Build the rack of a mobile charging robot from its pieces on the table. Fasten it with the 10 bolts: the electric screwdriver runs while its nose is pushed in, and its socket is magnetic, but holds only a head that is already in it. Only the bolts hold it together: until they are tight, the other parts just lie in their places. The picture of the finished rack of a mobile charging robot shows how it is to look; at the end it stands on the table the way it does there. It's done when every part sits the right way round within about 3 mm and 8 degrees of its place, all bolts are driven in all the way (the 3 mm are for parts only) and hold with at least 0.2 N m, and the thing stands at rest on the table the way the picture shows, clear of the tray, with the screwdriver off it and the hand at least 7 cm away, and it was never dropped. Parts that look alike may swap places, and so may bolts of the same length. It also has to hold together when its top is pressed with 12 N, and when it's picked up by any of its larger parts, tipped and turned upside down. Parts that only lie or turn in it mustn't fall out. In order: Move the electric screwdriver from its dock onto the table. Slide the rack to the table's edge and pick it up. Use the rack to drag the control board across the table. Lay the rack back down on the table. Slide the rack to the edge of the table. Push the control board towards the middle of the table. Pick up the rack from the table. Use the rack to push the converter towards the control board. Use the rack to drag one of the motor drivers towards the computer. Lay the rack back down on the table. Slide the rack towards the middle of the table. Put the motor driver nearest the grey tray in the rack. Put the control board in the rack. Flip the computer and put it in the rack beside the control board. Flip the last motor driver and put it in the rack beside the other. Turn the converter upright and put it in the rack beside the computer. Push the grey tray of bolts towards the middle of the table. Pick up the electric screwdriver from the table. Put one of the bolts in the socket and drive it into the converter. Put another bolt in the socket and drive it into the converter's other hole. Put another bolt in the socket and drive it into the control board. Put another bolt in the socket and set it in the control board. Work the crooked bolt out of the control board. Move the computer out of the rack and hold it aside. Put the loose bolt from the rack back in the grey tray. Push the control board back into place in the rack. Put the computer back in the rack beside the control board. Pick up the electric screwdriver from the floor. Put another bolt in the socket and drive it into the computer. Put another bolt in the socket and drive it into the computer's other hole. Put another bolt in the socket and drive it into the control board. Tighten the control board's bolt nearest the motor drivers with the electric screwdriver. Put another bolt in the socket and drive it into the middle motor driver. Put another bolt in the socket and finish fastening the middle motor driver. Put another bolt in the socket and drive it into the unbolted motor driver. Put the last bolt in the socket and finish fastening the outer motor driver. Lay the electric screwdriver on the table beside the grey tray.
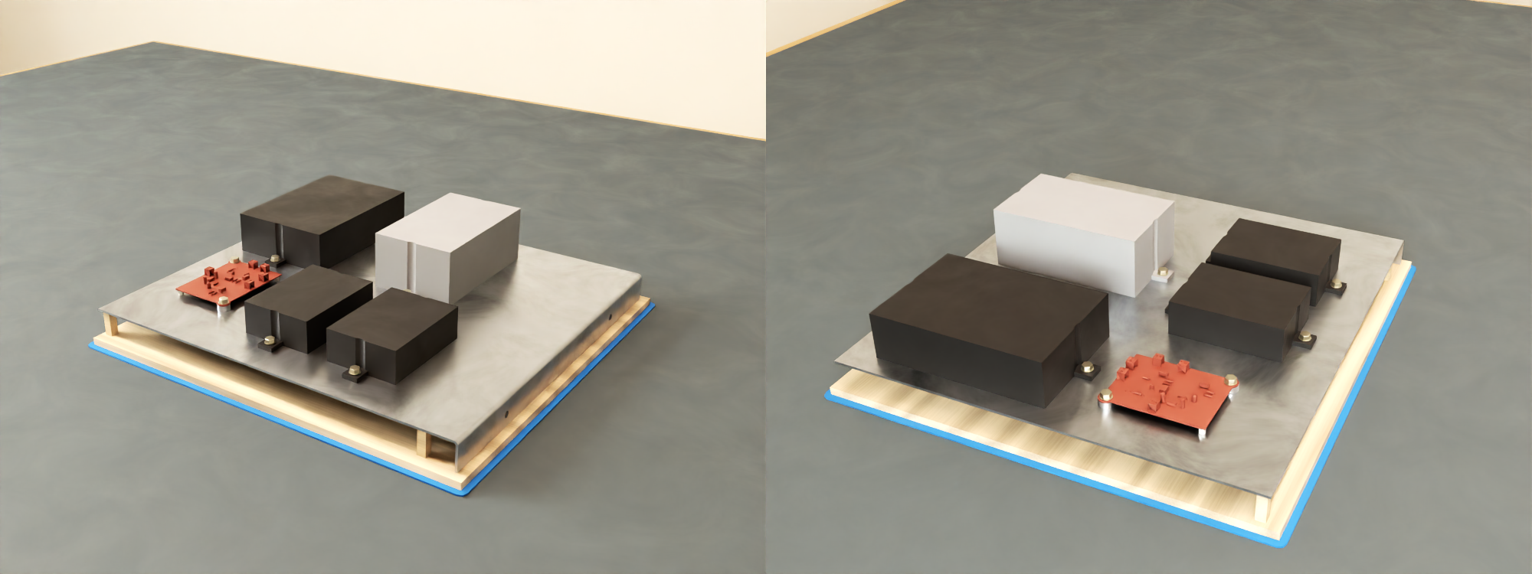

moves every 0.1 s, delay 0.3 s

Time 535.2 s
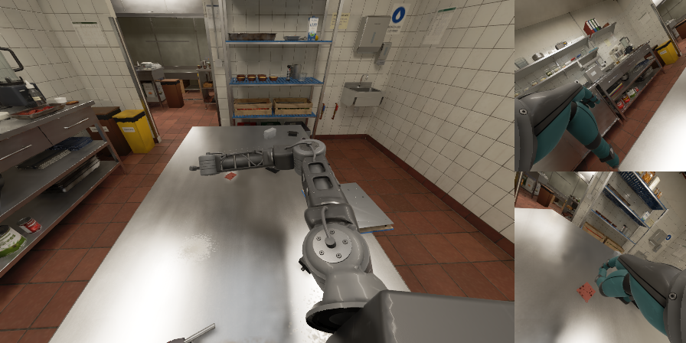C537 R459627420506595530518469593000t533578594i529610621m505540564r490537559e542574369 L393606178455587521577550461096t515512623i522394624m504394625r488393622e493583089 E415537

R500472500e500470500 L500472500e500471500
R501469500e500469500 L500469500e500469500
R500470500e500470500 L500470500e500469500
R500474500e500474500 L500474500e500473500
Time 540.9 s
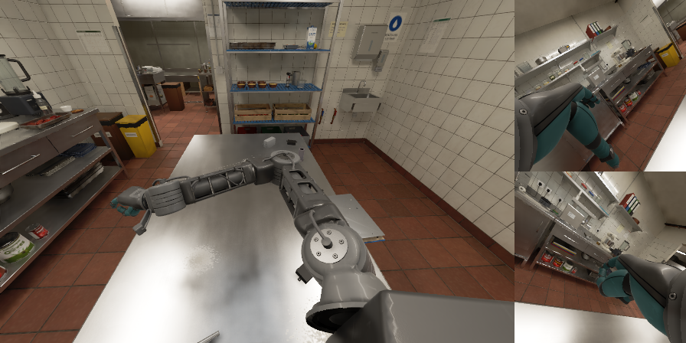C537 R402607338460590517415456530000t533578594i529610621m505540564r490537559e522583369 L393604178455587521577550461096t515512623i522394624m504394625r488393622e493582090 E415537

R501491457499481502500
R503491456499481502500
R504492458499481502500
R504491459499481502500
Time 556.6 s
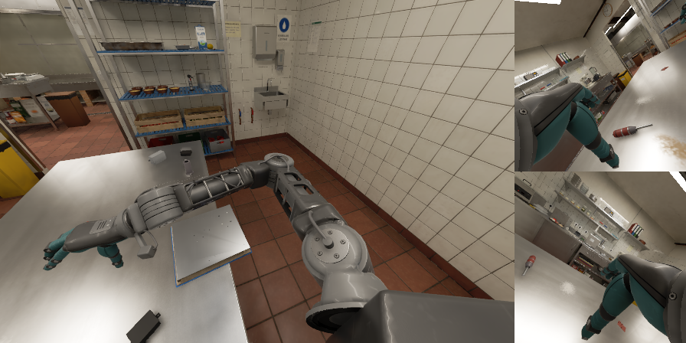C537 R409602300451586488416450479096t515488623i521606624m504606626r487607622e518587366 L397606181455587522577550460096t515512623i522394624m504394625r488393622e493584089 E415537

B444469472
B449470474
B454471476
B459473478
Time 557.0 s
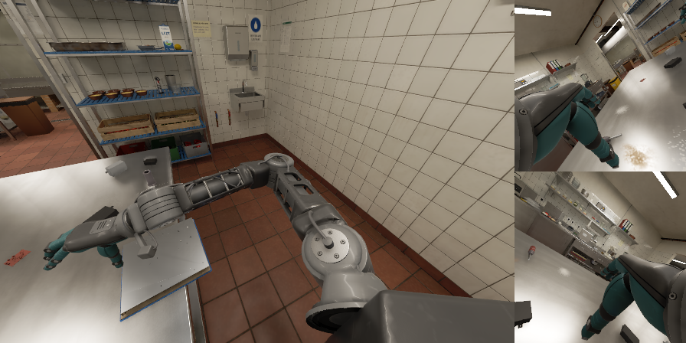C536 R408602300451586488416450479096t515488623i521606624m504606626r487607622e517588367 L396607181455587522577550461096t515512623i522394624m504394625r488393622e494585089 E415537

B463476481
R499500499 B468479484
B474482486
B480485488
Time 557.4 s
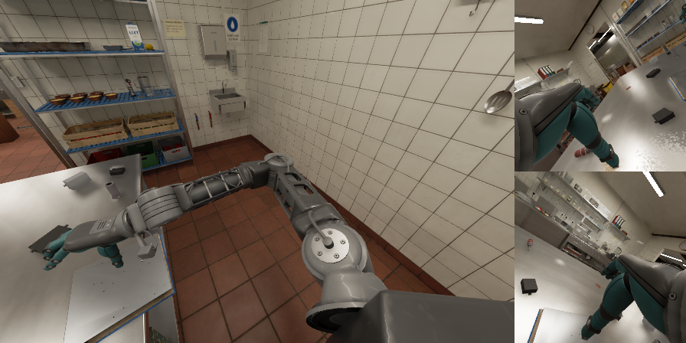C537 R405599300451586488416450478096t515488623i521606624m504606626r487607622e516585367 L394604181455587521577550461096t515512623i522394624m504394625r488393622e493582090 E415537

B485489491
B490493495
hold
hold
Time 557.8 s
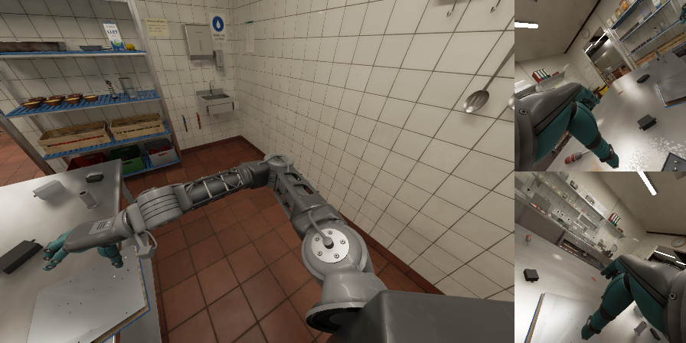C537 R406605301451586488416450478096t515488623i521606624m504606626r487607622e518591368 L394610181455587521577550461096t515512623i522394624m504394625r488393622e493587091 E415537

hold
hold
hold
hold
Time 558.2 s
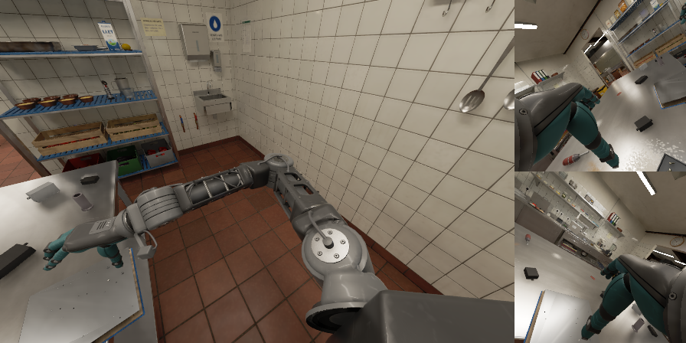C537 R404600297451586487417450477096t515488623i521606624m504606626r487607622e516586368 L394605177454586521578550462096t515512623i522394624m504394625r488393622e495582090 E415537

hold
hold
hold
hold
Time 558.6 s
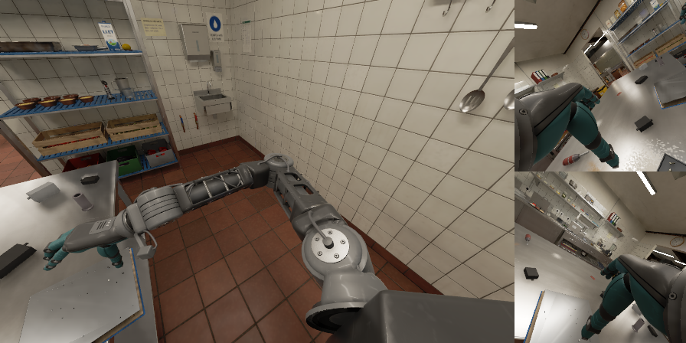C537 R404600297452586487417450477096t515488623i521606624m504606626r487607622e516586368 L394605178454587521578550462096t515512623i522394624m504394625r488393622e495582090 E415537

hold
hold
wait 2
E507501
E528504
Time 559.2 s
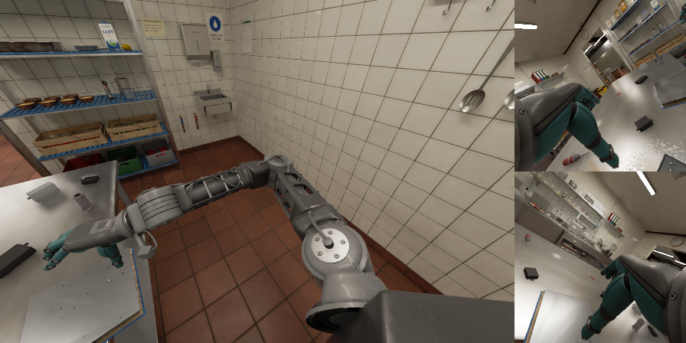C537 R404600297452586487417450477096t515488623i521606624m504606626r487607622e517586368 L395605178454587521578550462096t515512623i522394624m504394625r488393622e495583090 E415537

E560509
E595515
E625520
E644523
E650524
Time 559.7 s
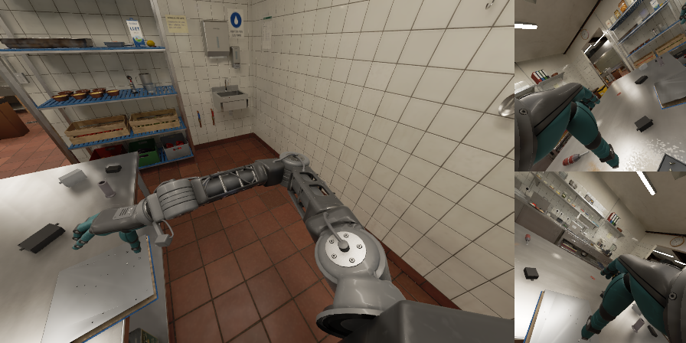C537 R410600307450586492415450486096t515488623i521606624m504606626r487607622e530586365 L388605189457587525573550454096t515512623i522394624m504394625r488393622e480582091 E423538

E643522
E623519
E592514
E555509
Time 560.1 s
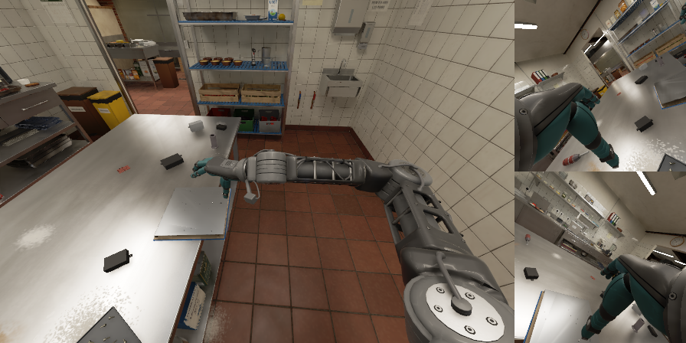C543 R463598343453586519420450532096t515488623i521606624m504606626r487607622e595584331 L383603254476587544539550423096t515512623i522394624m504394625r488393622e410581123 E456543

hold
hold
hold
hold
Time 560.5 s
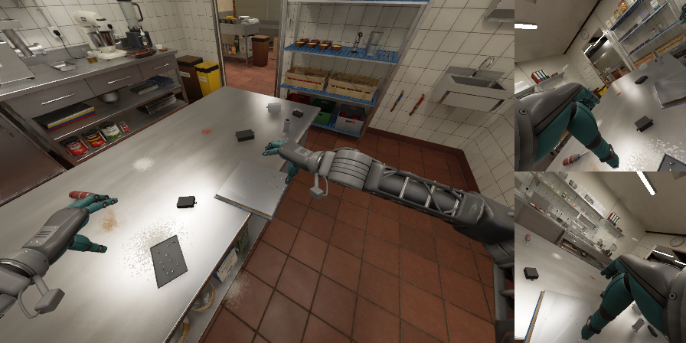C546 R516595348466586537442450564096t515488623i521606624m504606626r487607622e630580279 L405599302498587550501550413096t515512623i522394624m504394625r488393622e373577172 E478546

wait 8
R500502499501501501500t500501500i500499500m500499499r500499500
R501505496504502502500
R502511492508504504500t500503501i500498501m500497500r500497500
R502516487512505506500t500502501i500498501 L500500499
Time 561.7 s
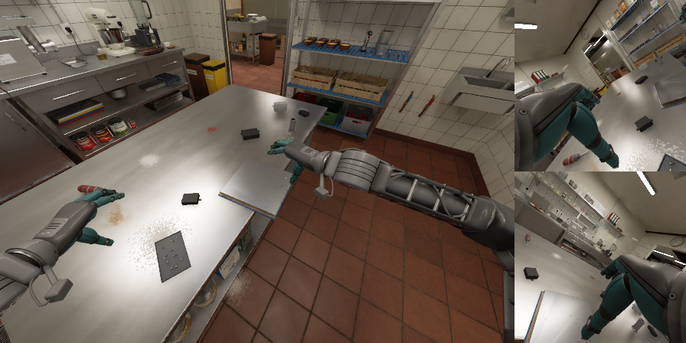C547 R522600346467586538444450565096t515488623i521606624m504606626r487607622e634585274 L410605302499587550499550413096t515512623i522394624m504394625r488393622e375582173 E479547

R502519484515505508500t500504501i500496501m500496500r500496500
R501519483516506509500e507515486
R501520484516506509500t500504501i500497501m500499500r500496500
R501521485517507509500t500516503i500492502m500495501
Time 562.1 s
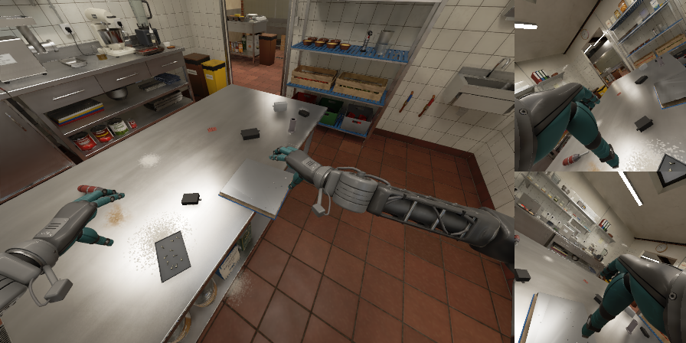C547 R523605342464578551451438561096t515490624i521603625m504603625r487603622e637586270 L410605302499587550499550413096t515512623i522394624m504394625r488393622e375582173 E479547

R501520485517507509500t501528502i500485502m500492501r500496500
R501520485517506509500t502541498i499478502m500488500
R501520485517506509500i499484500m500491500r500496500
R501522485517507509500t499483498i500504498m500496500r500487500
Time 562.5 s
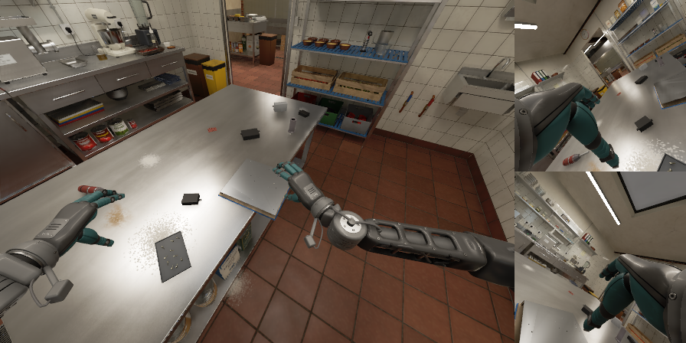C547 R520613341460559570465420548081t515501626i521596627m504599626r488599622e636594271 L407605306499587550500550413096t515512623i522394624m504394625r488393622e372582177 E479547

R501522485517507509500t498472500r500493500
R501522485517507508500t499473500i501512498m500503500r500499500
R500521486517507508500t500491499i500503499m500500499r500502500
R500521488517507509500t500498499
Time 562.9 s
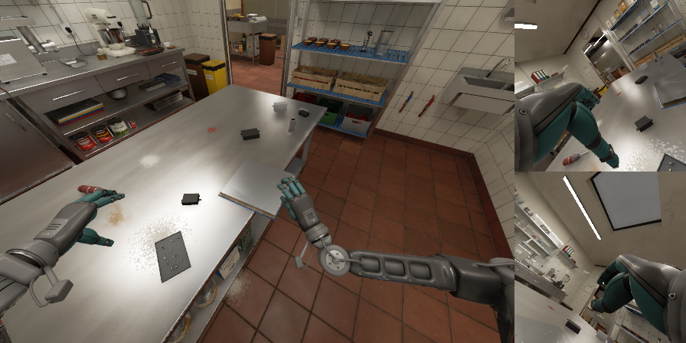C547 R521620335461536585480407530050t516521626i520583627m504589626r488589622e633607269 L407605306499587550500550413096t515512623i522394624m504394625r488393622e372582177 E479547

R500523489516506509500i500500499m500499500r500497500
R500525490514505507500t500515500i500492500m500495500e478528496
R499529493510504505500t501530496i500483499m500490499
R498533497t500499500i500499500m500499500
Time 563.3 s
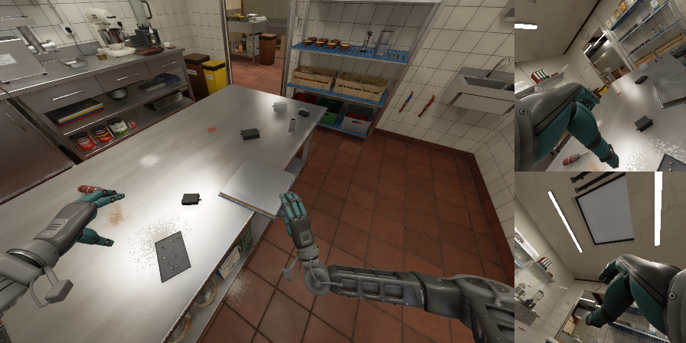C547 R521628330467510594495400508070t515505625i521589626m504589625r488590622e626622265 L407605306499587550500550413096t515512623i522394624m504394625r488393622e372582177 E479547

R498538500501501501500
R498541503
R499542505
R499541505i500501500
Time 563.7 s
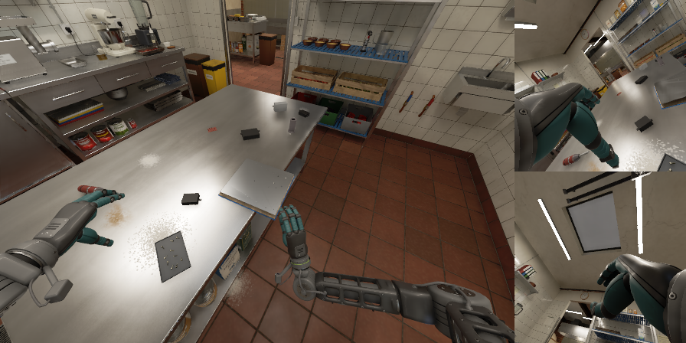C547 R521640328471496596501400497049t515518624i521581625m504584625r488588622e617632263 L407605306499587550500550413096t515512623i522394624m504394625r488393622e372582177 E479547

R499538504
R499531503
R499521502
R500510501
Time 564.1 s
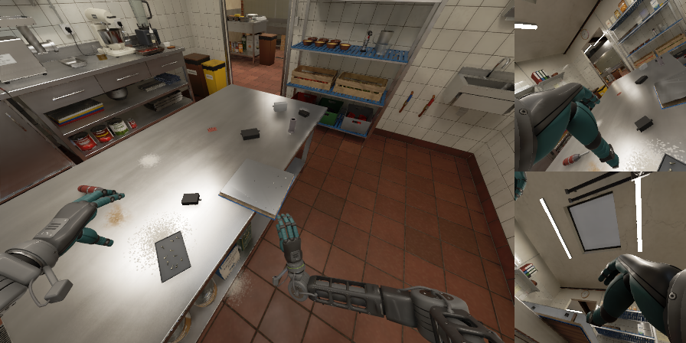C547 R520657329471496596501400496065t515507625i521587625m504587625r488588622e610639261 L407605306499587550500550413096t515512623i522394624m504394625r488393622e372582177 E479547

hold
hold
hold
hold
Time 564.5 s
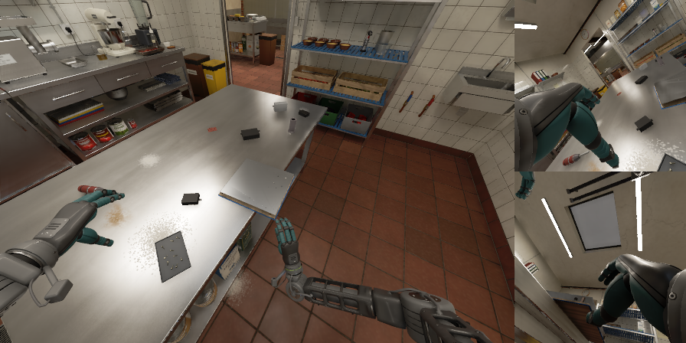C547 R520664330471496596501400497065t515507625i521587625m504587625r488588622e605642260 L407605306499587550500550413096t515512623i522394624m504394625r488393622e372582177 E479547

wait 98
R498500504
R496500512
R493499520
R491499524
R491500526
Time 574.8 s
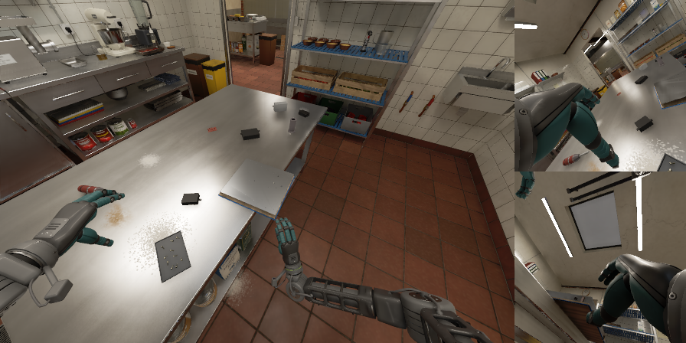C547 R520664330471497596501400497065t515507625i521587625m504587625r488588622e605642260 L407605306499587550500550413096t515512623i522394624m504394625r488393622e372582177 E479547

R491500526
R491500525
R490500524
R491500522
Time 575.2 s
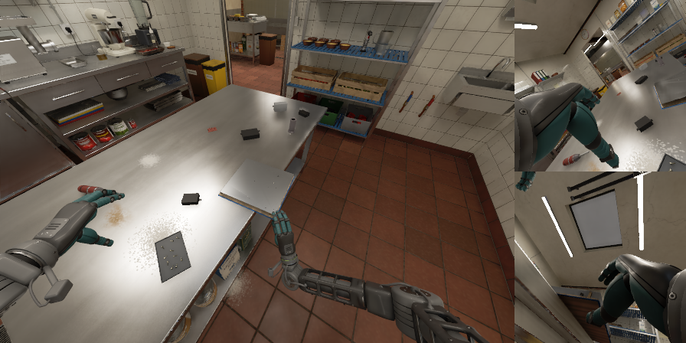C547 R516664339471496596501400497065t515507625i521587625m504587625r488588622e600643264 L407605306499587550500550413096t515512623i522394624m504394625r488393622e372582177 E479547

R493500518
R495500514
R496500513
R495500513
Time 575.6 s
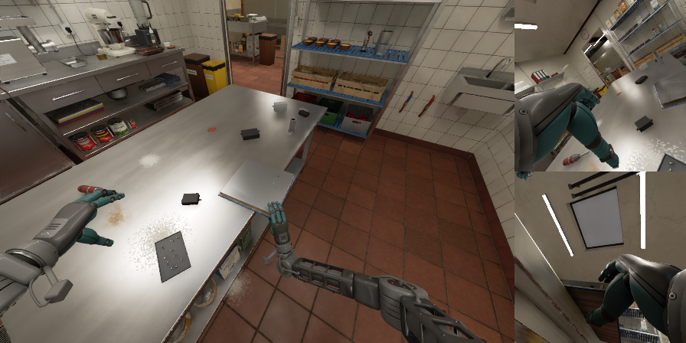C547 R513664349471496596501400497065t515507625i521587625m504587625r488588622e593643268 L407605306499587550500550413096t515512623i522394624m504394625r488393622e372582177 E479547

R495500513
R496500511
R498500506
hold
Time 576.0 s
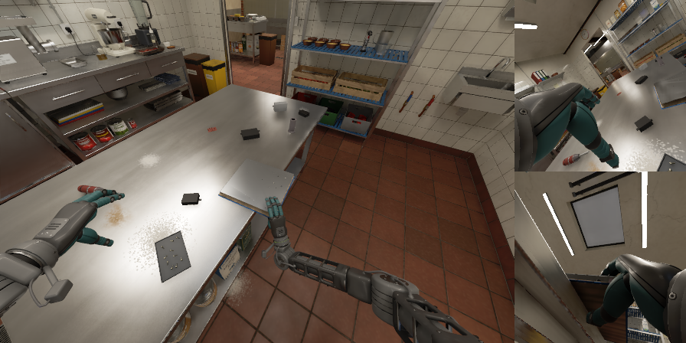C547 R511664355471497596501400497065t515507625i521587625m504587625r488588622e589643270 L407605306499587550500550413096t515512623i522394624m504394625r488393622e372582177 E479547

hold
Rt500505500i500494500m500495500r500495500
hold
Ri500495500m500495500r500495500
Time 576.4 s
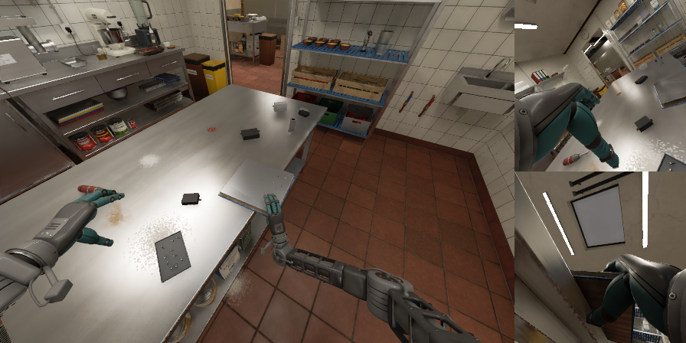C547 R509664358471497596501400497065t515507625i521587625m504587625r488588622e587643272 L407605306499587550500550413096t515512623i522394624m504394625r488393622e372582177 E479547

Rt500504500i500495500m500495500r500495500
Rt500504500i500495500m500495500r500495500
Rt500504500i500495500m500495500r500495500
Rt500504500i500495500m500495500r500495500
